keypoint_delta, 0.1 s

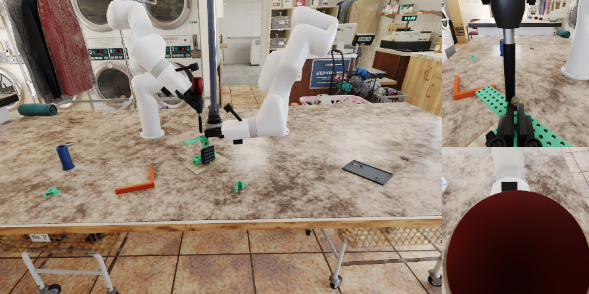R -104 258 899, 70 71 -11, -15 -1 -99, 30. L -49 386 898, -98 14 11, 12 0 99, 3. Camera 525, -1 45 89, 100 3 0

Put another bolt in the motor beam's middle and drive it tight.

R499482500497499470505500529 L502493499500500496501500505
